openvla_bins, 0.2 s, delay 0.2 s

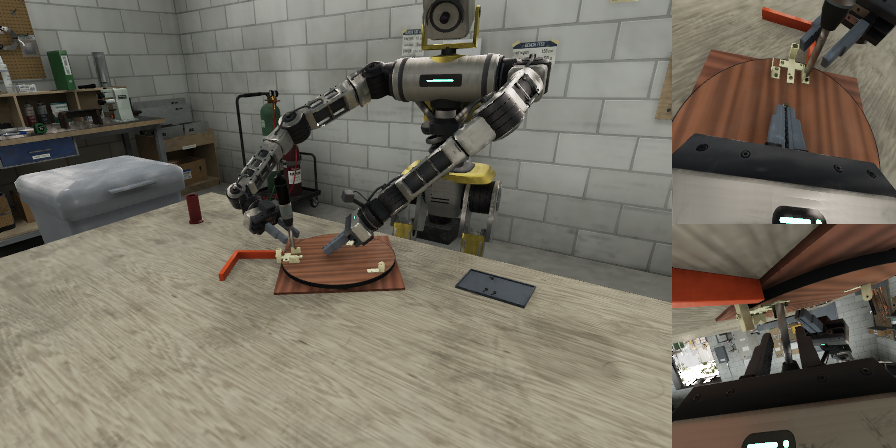R -122 31 1047, 73 53 -42, 65 -35 68, 32. L -18 64 1020, -76 59 28, 5 -37 93, 2. Base. Camera 481, -4 -93 -37

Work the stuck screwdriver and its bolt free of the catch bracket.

128 127 129 130 165 145 86 128 128 128 128 128 128 0 128 128 128
